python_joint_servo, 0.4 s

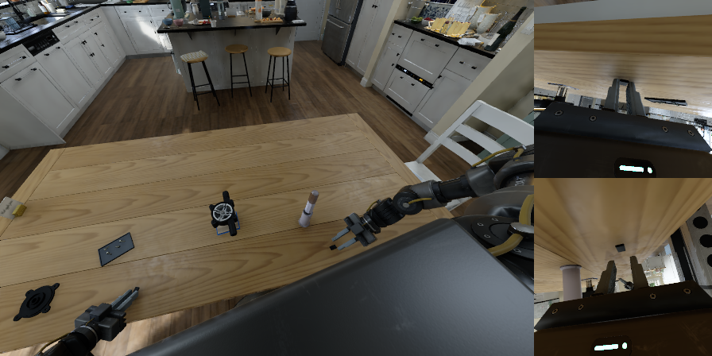R joints 60 77 -124 106 -15 26 16, 244 -362 799, -4 74 -67, -100 -5 0, 26. L joints 29 73 -109 112 34 -13 53, 340 377 776, 65 -37 -67, 49 87 0, 13. Torso joints 795. Base. Camera 121 -26 1485, 59 -22 -78, -35 -94 0
right.servo_j([1.042, 1.349, -2.168, 1.853, -0.262, 0.449, 0.287])
right.gripper.move(0.026)
left.servo_j([0.512, 1.283, -1.902, 1.960, 0.591, -0.233, 0.932])
left.gripper.move(0.013)
torso.move(0.795)
base.move(0.000, 0.000, 0.000)

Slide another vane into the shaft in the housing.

left.servo_j([0.545, 1.347, -1.882, 2.069, 0.543, -0.275, 0.867])
left.gripper.move(0.000)
